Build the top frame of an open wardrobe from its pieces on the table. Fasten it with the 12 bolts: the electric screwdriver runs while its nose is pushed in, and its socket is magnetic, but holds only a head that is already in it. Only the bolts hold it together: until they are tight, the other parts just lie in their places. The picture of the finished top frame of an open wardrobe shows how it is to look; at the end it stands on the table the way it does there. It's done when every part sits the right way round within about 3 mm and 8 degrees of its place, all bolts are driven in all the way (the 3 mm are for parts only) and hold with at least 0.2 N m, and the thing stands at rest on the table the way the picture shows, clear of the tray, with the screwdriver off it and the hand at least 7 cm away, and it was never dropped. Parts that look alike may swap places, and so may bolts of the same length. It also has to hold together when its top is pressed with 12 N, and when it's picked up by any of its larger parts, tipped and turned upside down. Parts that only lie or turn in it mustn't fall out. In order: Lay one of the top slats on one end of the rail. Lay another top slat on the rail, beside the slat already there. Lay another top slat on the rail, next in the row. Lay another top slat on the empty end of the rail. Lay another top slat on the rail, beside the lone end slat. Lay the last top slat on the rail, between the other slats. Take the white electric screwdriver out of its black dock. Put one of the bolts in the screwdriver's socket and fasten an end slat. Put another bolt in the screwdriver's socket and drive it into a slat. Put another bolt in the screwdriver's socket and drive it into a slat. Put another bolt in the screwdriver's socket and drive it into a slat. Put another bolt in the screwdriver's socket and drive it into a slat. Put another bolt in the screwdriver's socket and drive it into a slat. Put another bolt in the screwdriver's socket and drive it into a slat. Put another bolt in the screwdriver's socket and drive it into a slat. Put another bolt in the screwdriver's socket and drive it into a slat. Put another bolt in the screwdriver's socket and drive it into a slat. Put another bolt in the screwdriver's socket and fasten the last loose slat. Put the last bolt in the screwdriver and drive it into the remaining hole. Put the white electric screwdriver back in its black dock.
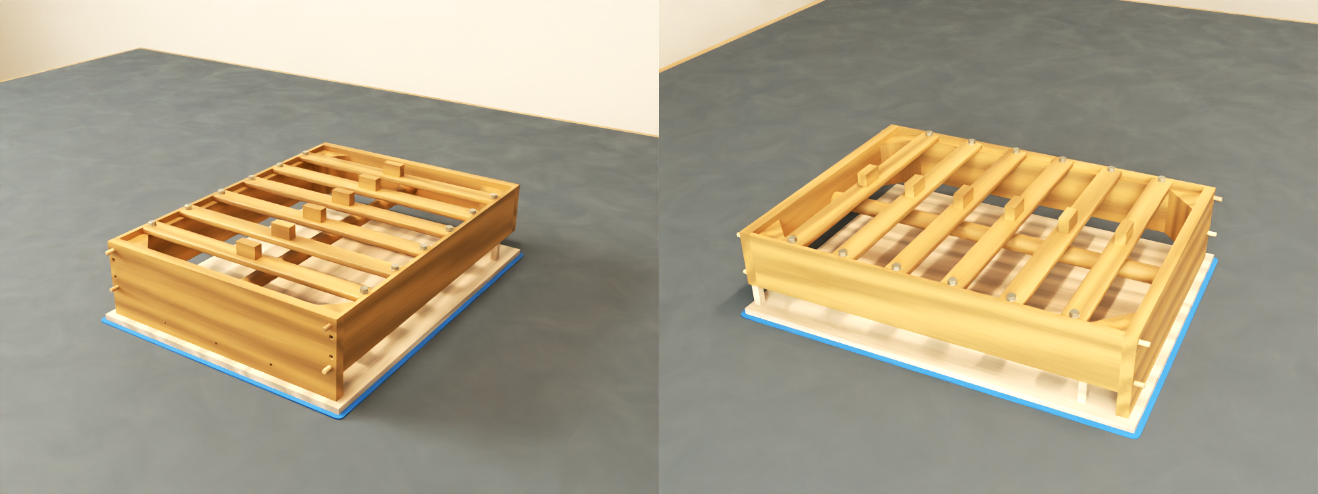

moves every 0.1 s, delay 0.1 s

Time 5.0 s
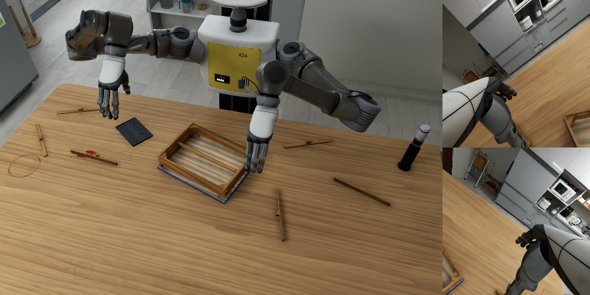C547 R419685473500600500473500404104t509490633i525612635m507613635r489613631e371678548 L523697429500600500526500596104t509510633i525388635m507387635r489387631e608689465

R501499501 L501499501
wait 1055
R500496501 L500496501
R500490501e500492499 L500490501e499492499
R501482501e500484499 L501483501e499484500
R501476501e500477499 L501476502e500478500
R501472502e500474498 L501472502e499474500
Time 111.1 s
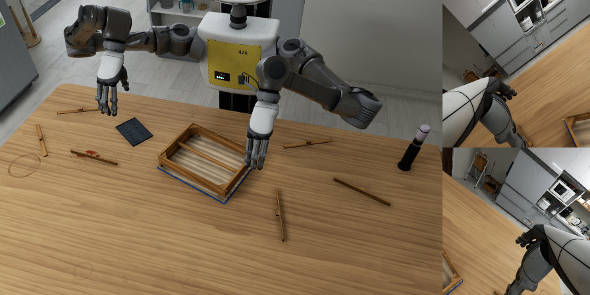C547 R419680473500600500473500404104t509490633i525612635m507613635r489613631e371674548 L523693429500600500526500596104t509510633i525388635m507387635r489387631e608686465

R501468501e500469498 L501467501e499469499
R501465501e500466498 L501465501e499467499
R501463501e499465498 L501464501e499465499
R501464501e498465497 L501464501e500465499
R501466501e497466497 L501465501e500467498
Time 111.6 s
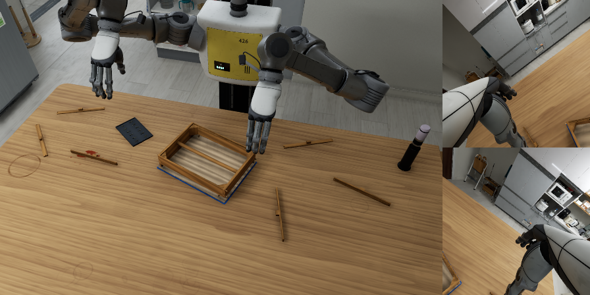C547 R419663473500600500473500404104t509490633i525612635m507613635r489613631e371658549 L523676429500600500526500596104t509510633i525388635m507387635r489387631e608669465

R501468501e496468496 L500468501e499470497
R501473501e496472496 L500473501e499474497
R501478501e495478495 L501479501e500480496
R500485502e495485495 L501486501e500487496
R501492501e495492496 L501492501
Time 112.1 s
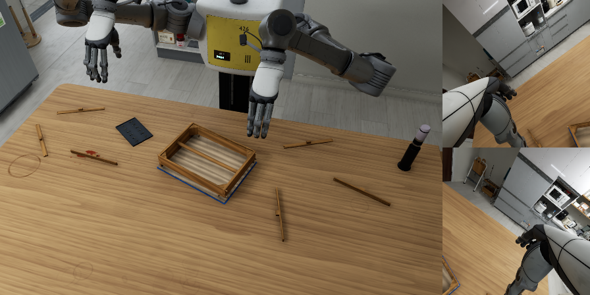C547 R419649473500600500473500404104t509490633i525612635m507613635r489613631e372643549 L523662429500600500526500596104t509510633i525388635m507387635r489387631e608654465

hold
hold
hold
hold
hold
hold
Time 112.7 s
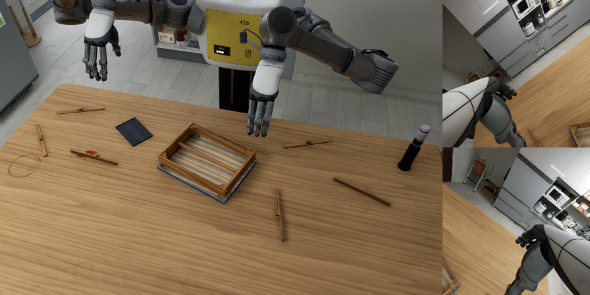C547 R419649473500600500473500404104t509490633i525612635m507613635r489613631e371641549 L523661429500600500526500596104t509510633i525388635m507387635r489387631e609652465

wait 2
Rm500499500
Ri498500500m499487501r500493501
Ri495500500m498454486r499465497
Ri493500499m499443464r500436470
Ri494500499m501456452r500443450
Rm501481465r503472448
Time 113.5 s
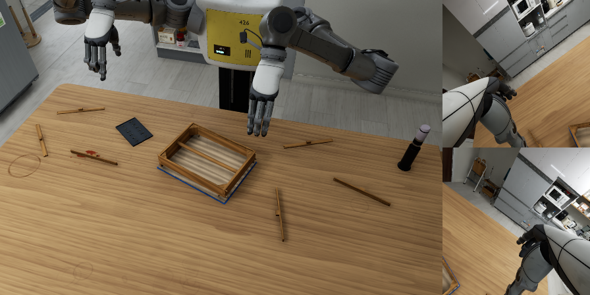C547 R419649473500600500473500404083t509490633i520612635m505566619r486571624e371641549 L523661429500600500526500596104t509510633i525388635m507387635r489387631e609652465

Rm501495485
Rm501498493r500501490
Rm501500495r500501497
Rm500500496
Rr500500499
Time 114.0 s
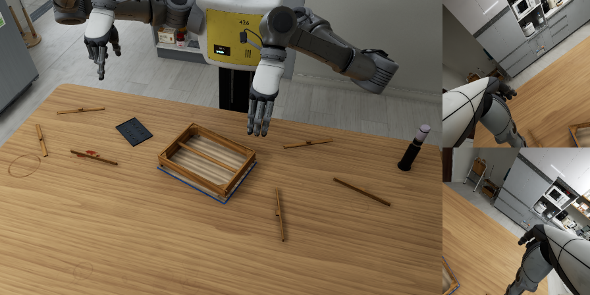C547 R419649473500600500473500404074t509490633i517612634m507547582r489544573e371641549 L523661429500600500526500596104t509510633i525388635m507387635r489387631e609652465

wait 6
R502499502500500499500
R506500502500500495500
R511500502500500490500
R517500502500501485500e498508500
R522498503501501479500
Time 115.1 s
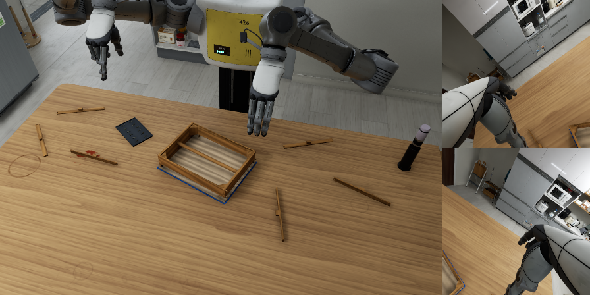C547 R422649474507600500473502404074t509490633i517612634m506547580r489544572e371642549 L523661429500600500526500596104t509510633i525388635m507387635r489387631e609652465

R527496504502502473500e497512503
R531492505503503467500
R534485507505505461500e495517505
R535477508507506455500e494519506
R534469509511508449500e494523507
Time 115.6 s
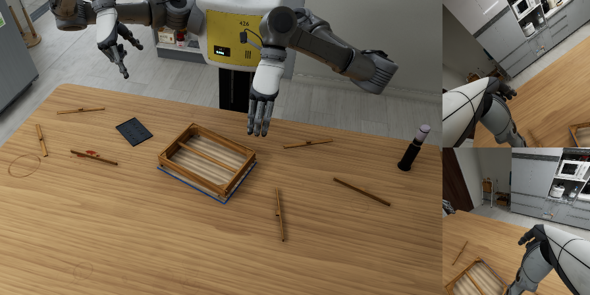C547 R438645475554584503474519405074t509490633i516612634m506547580r489544572e369648550 L523661429500600500526500596104t509510633i525388635m507387635r489387631e609652465

R530461509517510443500e495528507
R522454506523511437500e495531509
R511449500530512432500e495534510
R496450494537512429500e496535512
R480459486543511428500e497538514 Le498504499
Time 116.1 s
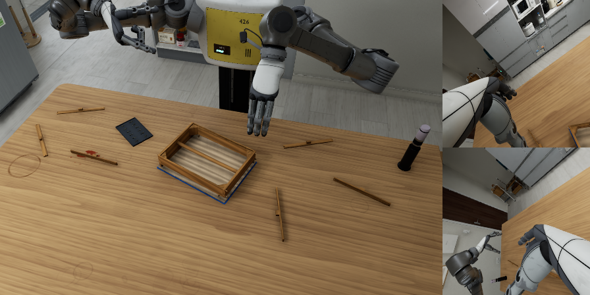C547 R453622478600498500501564423074t509490633i516612634m506547580r489544572e366660556 L523660429500600500526500596104t509510633i525388635m507387635r489387631e609651465

R464472477548510428500
R450491469553508427500
R439511463555506426500e499536519
R434537460557506425500
R434563462558506424500
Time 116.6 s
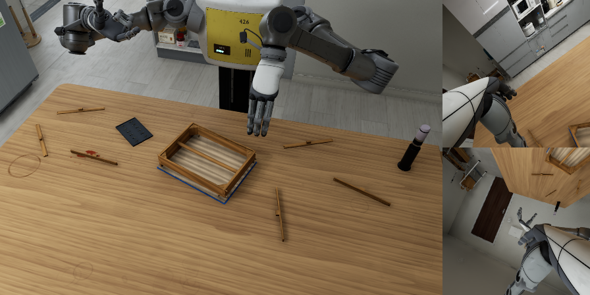C547 R431608463534426442582554479074t509490633i516612634m506547580r489544572e364677565 L523661429500600500526500596104t509510633i525388635m507387635r489387631e609652465

R439585470558508425500
R449604481556510427500
R460615494554513431500
R471617509551517437500
R479611523548520444500
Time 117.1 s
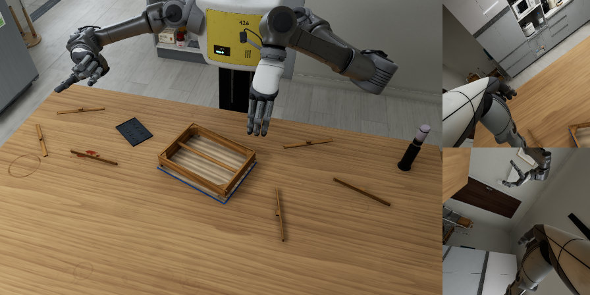C547 R399656448473518406581451467074t509490633i516612634m506547580r489544572e365691579 L523661429500600500526500596104t509510633i525388635m507387635r489387631e609652465

R483600534544523453500e503509524
R485584540540524463500
R486568543535525472500e500499517
R485554543530524480500
R484541541526523486500e499494510
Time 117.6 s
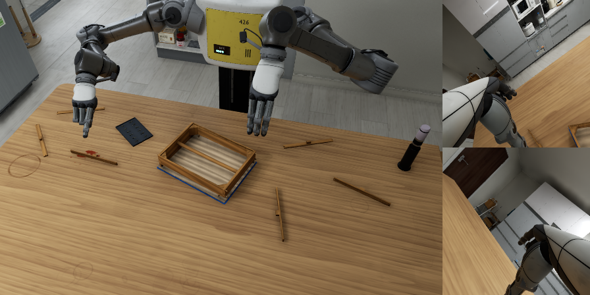C547 R389707465491589456512457410074t509490633i516612634m506547580r489544572e366696592 L523661429500600500526500596104t509510633i525388635m507387635r489387631e609652465

R484529538522521490500
R485521534519518494500e498493505
R488515528515514497500
R491509522511511498500
R494505516508508499500
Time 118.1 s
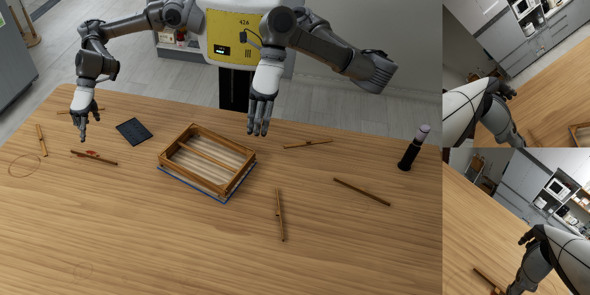C547 R382723485499600492474492404074t509490633i516612634m506547580r489544572e366693598 L523661429500600500526500596104t509510633i525388635m507387635r489387631e609652465

R497502510505504500500e500499498
R499500504
hold
hold
R501499501
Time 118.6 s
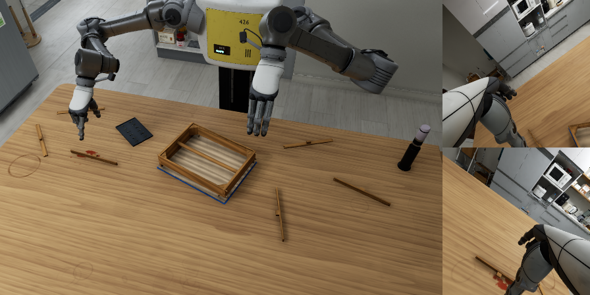C547 R380725489500600499467499405074t509490633i516612634m506547580r489544572e366692599 L523661429500600500526500596104t509510633i525388635m507387635r489387631e609652465

hold
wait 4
R501503501t501505501i500491502
R501512501t502509501i500488502
R501524500t501506500i500491501
R501535500t501503500i500495500
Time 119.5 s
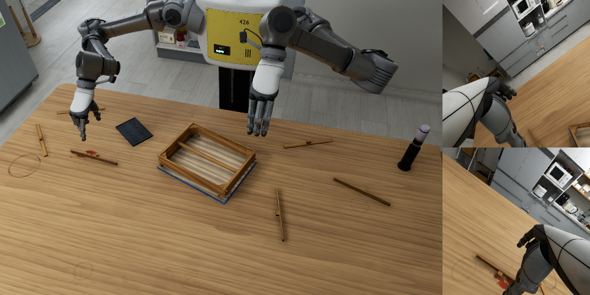C547 R380729489500600500468500405062t510497634i517602636m506547580r489544572e366693599 L523661429500600500526500596104t509510633i525388635m507387635r489387631e609652465

R502542501t501504500i500496500
R501544502t501505500i500496500
R501538502500501501500i500496500
R502528501t501504500i500496500
R502517501t501505500i500496500
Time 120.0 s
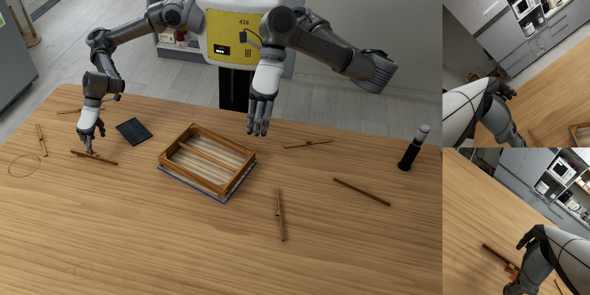C547 R380749489500600500467500406052t511503634i517596636m506547580r489544572e371705601 L523661429500600500526500596104t509510633i525388635m507387635r489387631e609652465

R501507501t501505500i500496500
Rt501505500i500496500
Rt501505500i500496500
Rt501504500i500496500
R501499500t501504500i500495500
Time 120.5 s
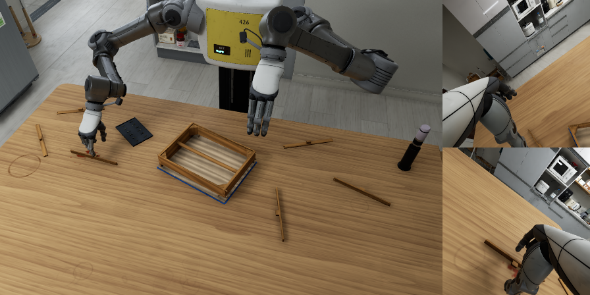C547 R380752489499600500467500406042t512511634i517589636m506547580r489544572e372708601 L523661429500600500526500596104t509510633i525388635m507387635r489387631e609652465

Rt501503500i500495500
Rt501503500i500495500
Rt500503500i499495500
Ri499495500
Rt501502500i500494500
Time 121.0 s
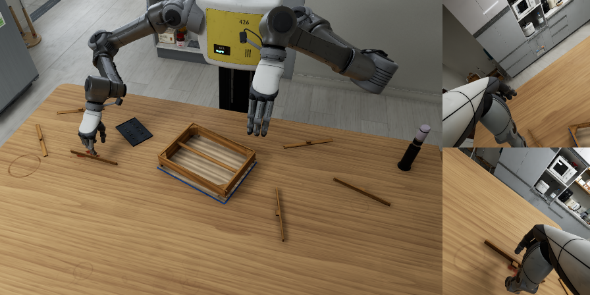C547 R380752489499600500467500406033t513515634i516581636m506547580r489544572e372709601 L523661429500600500526500596104t509510633i525388635m507387635r489387631e609652465

Rt500503500i500494500
Rt500504501i500494500
Rt501504501i500494500
Rt501505500i500494500
Rt501506500i500494500
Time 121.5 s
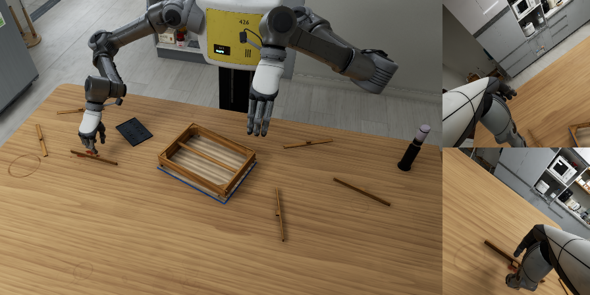C547 R380752489499600500467500406024t514520635i516573636m507547580r489544572e372709601 L523661429500600500526500596104t509510633i525388635m507387635r489387631e609652465

Rt501506500i500493500
Rt501505500i501493500
Rt501506500i501493500
Rt501506500
Rt501506500
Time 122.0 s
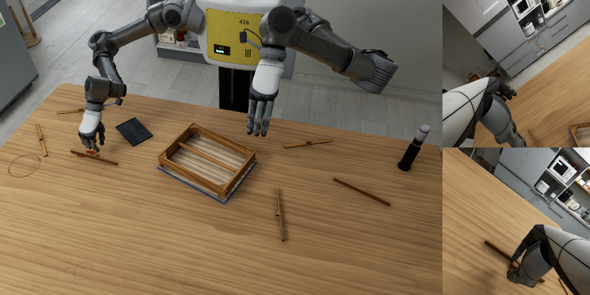C547 R380752489499600500467500406010t515529634i517562636m507547580r489544572e372709601 L523661429500600500526500596104t509510633i525388635m507387635r489387631e609652465

Rt501506500
Rt501505500
R501500501t501505500
R501507501t500502499i500498499
R501514501t501505498i501494498m500500499r500500499
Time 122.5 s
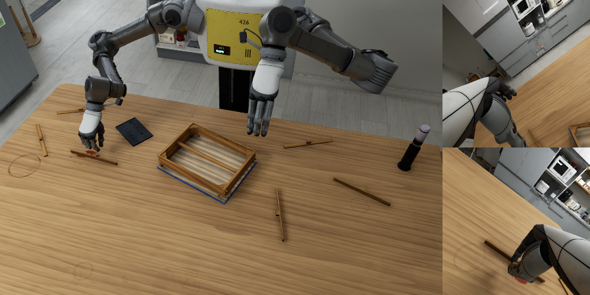C547 R380753489499600500467500406000t516537634i518561636m506547580r489544572e373709601 L523661429500600500526500596104t509510633i525388635m507387635r489387631e609652465

R501517500t501503500i500501500m500500501
R500515499499499500500i499502501m500500501
R499509496t500500501i499503501
R498503494r500500501
R499499493
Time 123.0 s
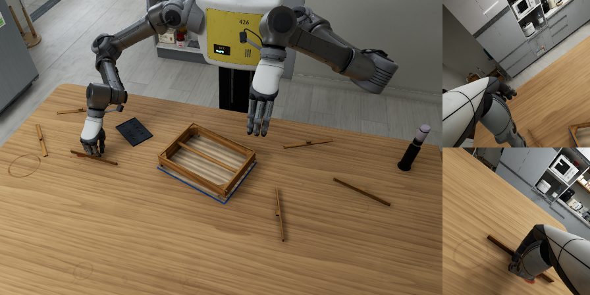C547 R380760488500600499468499405000t517540634i517561636m506547581r489544571e375713601 L523661429500600500526500596104t509510633i525388635m507387635r489387631e609652465

R499498494
R498498494
R498498494
R499493496
R499488497t500498500i500502500
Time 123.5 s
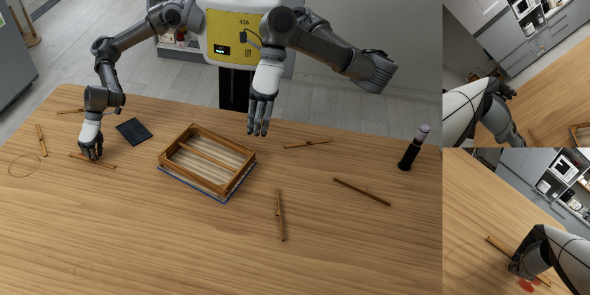C547 R379760484500600499468499405000t517540634i517561636m507547581r489544572e375713597 L523661429500600500526500596104t509510633i525388635m507387635r489387631e609652465

R494484495500502500500t499495500i499505500
R488484493500503500500t500499500i500501500
R485485490500503500500t500497500i500503500
R485489490500503500500t499495500i499506500
R491493494t499493500i499507500
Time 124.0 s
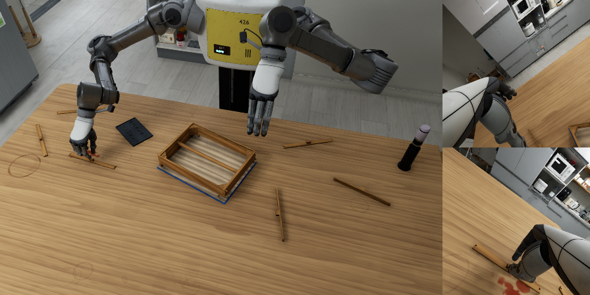C547 R373753481500600499464499407003t516537634i517564636m507547581r489544572e372710594 L523661429500600500526500596104t509510633i525388635m507387635r489387631e609652465

R496497499
Rm500500499
hold
Ri500501500
hold
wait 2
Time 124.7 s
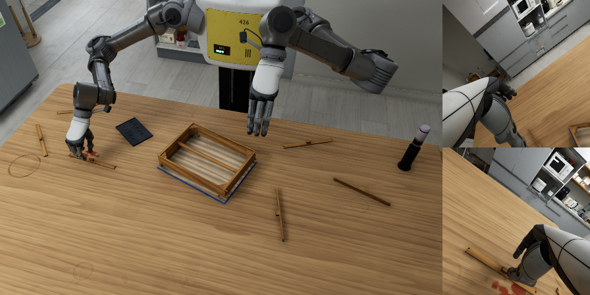C547 R371752480500600499463499407012t515531634i517570636m507547580r489544572e372709592 L523661429500600500526500596104t509510633i525388635m507387635r489387631e609652465

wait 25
R502503503
R503509506500501500500
R503513506500502500500
R502513505
R502512503
R502510502
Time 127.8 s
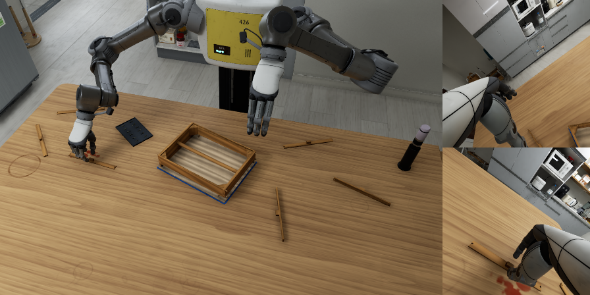C547 R372757481500600499462499408012t515531634i517570636m507547580r489544572e374712594 L523661429500600500526500596104t509510633i525388635m507387635r489387631e609652465

R501507501
hold
hold
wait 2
Rt500502500i500498500
Rt501505500i500495500
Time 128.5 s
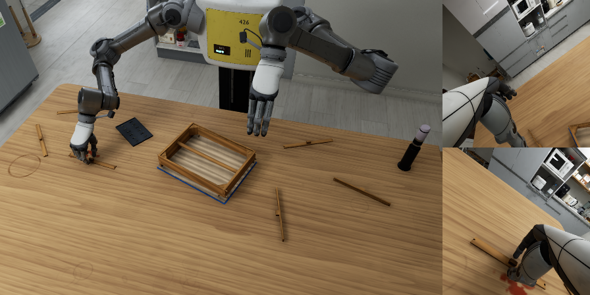C547 R372760482500600499462499408012t515531634i517570636m507547580r489544572e375714594 L523661429500600500526500596104t509510633i525388635m507387635r489387631e609652465

Ri500495500
Rt501505500i501494500
Rt501504500i501494500
Rt501504500i501494500
Rt500504500i500494500
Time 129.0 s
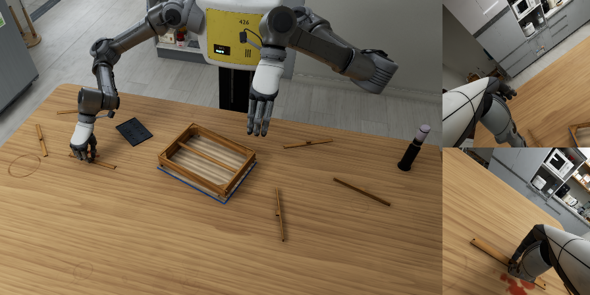C547 R372760482500600499462499408000t516538634i518561636m507547580r489544572e375714594 L523661429500600500526500596104t509510633i525388635m507387635r489387631e609652465

Rt500501500i500495500
Rt501510497i502489496m500500499r500500498
Rt502521492i504479490m500500496r500500497
Rt504531486i506473485r500500497
Rt504530486i505474485m500500497r500500497
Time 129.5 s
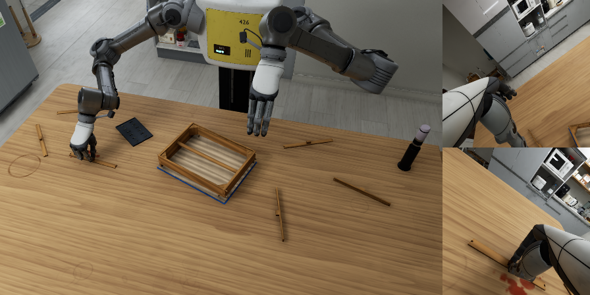C547 R372760482500600499462499408000t517539634i519557636m507547577r489544569e375714594 L523661429500600500526500596104t509510633i525388635m507387635r489387631e609652465

Rt503530487i505471485m500500497r500500497
Rt503529488i506469485m500500497r500500497
Rt503528488m500500497r500501497
Rt503528488m500500497r500501497
Rt503529487i506469484m500500497r500501497
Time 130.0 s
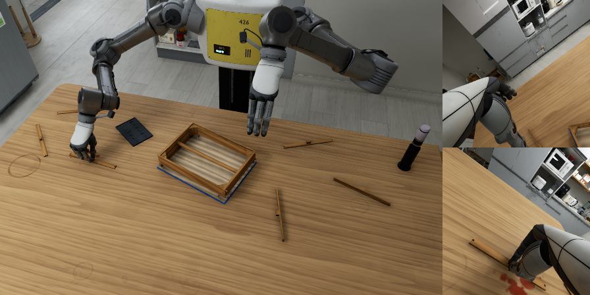C547 R372760482500600499462499408000t517541634i518558636m507547573r489544565e375714594 L523661429500600500526500596104t509510633i525388635m507387635r489387631e609652465

Rt503529487m500500497r500501497
Rt503529487m500501497
Rt503529487r500501498
Rt503529487r500501499
Rt503529487
R502496501t503529487
